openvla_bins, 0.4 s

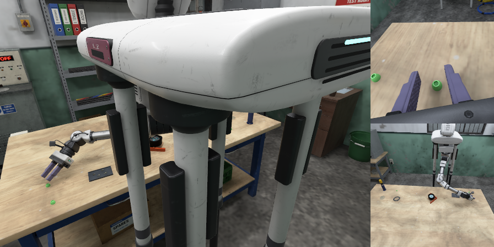R -652 250 990, -45 77 -45, -84 -20 50, 38. Base. Camera 678, -2 -91 -42

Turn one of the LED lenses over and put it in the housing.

127 131 129 128 128 129 88 128 128 128
